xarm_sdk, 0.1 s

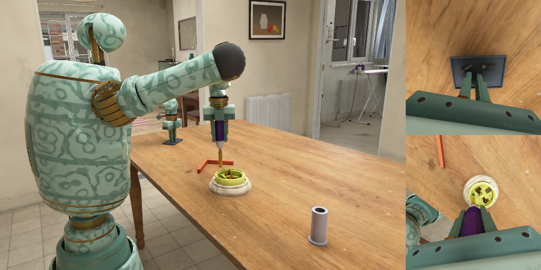R 461 -177 191, 1 0 -100, 84 -54 1, 32. L 560 473 16, 0 0 -100, 93 38 0, 11. Base. Camera -106 -1048 486, 48 84 -26, 86 -50 -4
right.set_servo_cartesian([460.9, -177.3, 190.8, 179.6, -0.2, 57.2])
right.set_gripper_position(249)
left.set_servo_cartesian([559.7, 472.9, 16.5, 180.0, -0.1, 112.2])
left.set_gripper_position(83)
base.move(0.0, 0.0, 0.0)

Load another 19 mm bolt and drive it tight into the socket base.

right.set_servo_cartesian([460.9, -177.1, 191.6, 179.6, -0.2, 57.3])
right.set_gripper_position(172)
left.set_servo_cartesian([559.3, 472.2, 16.0, 180.0, -0.1, 112.2])
left.set_gripper_position(0)
